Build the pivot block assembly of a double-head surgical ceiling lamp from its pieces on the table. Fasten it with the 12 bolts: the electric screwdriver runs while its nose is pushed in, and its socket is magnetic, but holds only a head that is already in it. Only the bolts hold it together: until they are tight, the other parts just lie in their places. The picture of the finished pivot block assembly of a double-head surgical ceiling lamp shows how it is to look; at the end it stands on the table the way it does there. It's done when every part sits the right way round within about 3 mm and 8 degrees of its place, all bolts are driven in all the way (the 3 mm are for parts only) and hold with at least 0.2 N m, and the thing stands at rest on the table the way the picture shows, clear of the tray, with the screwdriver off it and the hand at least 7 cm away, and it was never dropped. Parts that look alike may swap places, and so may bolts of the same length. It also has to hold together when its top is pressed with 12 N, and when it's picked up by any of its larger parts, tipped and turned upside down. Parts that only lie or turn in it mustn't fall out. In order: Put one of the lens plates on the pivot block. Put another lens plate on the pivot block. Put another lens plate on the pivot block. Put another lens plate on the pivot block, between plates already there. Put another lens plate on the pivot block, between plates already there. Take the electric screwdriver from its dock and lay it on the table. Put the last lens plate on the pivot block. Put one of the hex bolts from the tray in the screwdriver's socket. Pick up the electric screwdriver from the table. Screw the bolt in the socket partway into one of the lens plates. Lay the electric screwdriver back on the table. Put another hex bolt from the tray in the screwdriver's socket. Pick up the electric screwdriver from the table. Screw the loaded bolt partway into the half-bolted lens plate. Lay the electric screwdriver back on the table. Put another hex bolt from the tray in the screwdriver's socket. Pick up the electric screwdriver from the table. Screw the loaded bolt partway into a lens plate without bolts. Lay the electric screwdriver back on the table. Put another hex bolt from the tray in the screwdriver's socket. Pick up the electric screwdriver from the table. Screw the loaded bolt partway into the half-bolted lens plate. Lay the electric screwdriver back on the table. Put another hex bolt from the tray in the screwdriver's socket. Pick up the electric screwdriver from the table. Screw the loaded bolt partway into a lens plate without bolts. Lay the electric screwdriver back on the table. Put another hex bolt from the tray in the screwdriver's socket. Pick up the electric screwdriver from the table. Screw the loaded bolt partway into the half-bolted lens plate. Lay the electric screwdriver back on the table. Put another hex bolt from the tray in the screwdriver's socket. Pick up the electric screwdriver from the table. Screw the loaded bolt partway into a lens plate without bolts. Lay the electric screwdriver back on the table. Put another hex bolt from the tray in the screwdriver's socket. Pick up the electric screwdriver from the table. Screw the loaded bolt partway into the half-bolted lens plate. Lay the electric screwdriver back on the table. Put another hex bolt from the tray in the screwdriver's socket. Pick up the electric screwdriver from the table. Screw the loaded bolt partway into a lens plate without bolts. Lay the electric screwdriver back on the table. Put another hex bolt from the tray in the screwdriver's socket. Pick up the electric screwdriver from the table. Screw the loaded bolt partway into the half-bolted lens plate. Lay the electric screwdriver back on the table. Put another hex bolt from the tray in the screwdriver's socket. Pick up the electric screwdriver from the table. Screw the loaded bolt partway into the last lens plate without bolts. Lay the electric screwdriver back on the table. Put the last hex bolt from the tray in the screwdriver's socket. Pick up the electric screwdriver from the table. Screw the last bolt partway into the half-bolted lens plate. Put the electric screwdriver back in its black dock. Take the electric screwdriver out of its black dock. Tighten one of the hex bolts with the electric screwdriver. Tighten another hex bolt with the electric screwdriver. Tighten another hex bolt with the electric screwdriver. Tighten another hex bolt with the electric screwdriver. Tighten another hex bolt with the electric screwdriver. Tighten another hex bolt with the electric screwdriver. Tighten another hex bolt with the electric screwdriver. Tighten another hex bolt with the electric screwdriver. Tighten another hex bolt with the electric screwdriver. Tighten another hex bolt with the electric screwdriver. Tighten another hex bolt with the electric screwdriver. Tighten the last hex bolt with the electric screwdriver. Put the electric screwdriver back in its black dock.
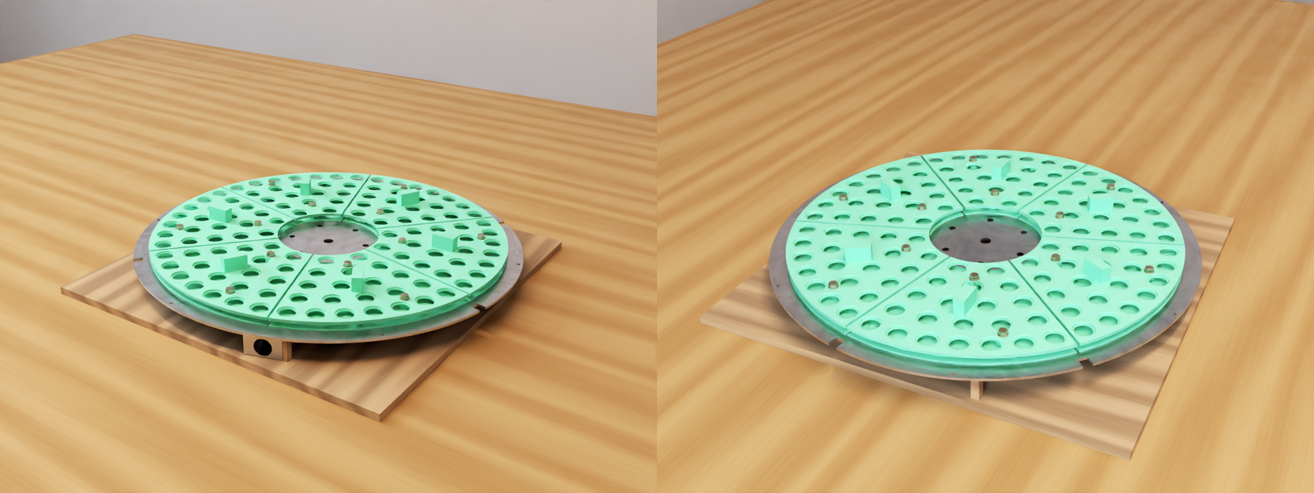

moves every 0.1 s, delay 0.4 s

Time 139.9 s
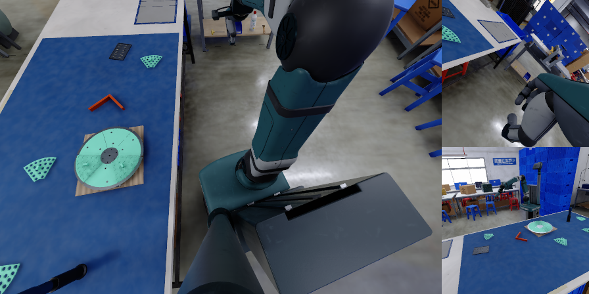C569 R509600407500600500486500599011t517529606i518565607m506544574e528526293

R484500496500497500500 B509499566
R484500495500497500500 B510499571
R486500496500497500500 B510499576
R487500497500497500500 B510500582
